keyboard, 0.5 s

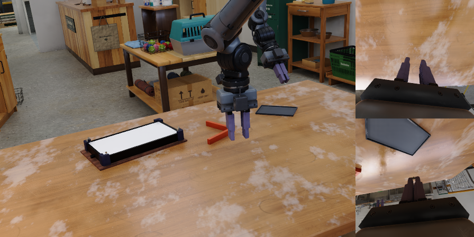R 370 447 1542, 22 70 -68, 95 0 31, 6. L 121 431 1010, 0 100 -1, 99 0 15, 28. Base. Camera 583, -3 35 94, 100 10 0

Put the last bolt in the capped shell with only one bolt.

R> x1 B 13 -9 2.2
